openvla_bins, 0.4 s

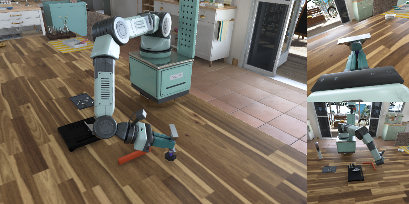R 56 137 834, 94 25 24, 10 46 -88, 9. Camera 613, 1 -88 -47

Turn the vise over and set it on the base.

73 112 142 101 96 174 0
